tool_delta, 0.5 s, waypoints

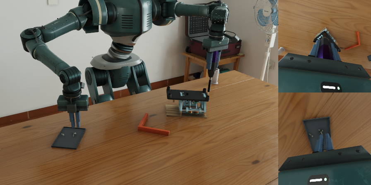R -223 632 1096, 5 100 5, 100 -5 1, 8. L 334 436 1304, 0 100 0, -82 0 -57, 32. Base. Camera 688, 2 40 91, 100 -4 0

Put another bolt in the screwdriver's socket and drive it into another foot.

R490489509505495496501 L500500499500500500468 B500500500
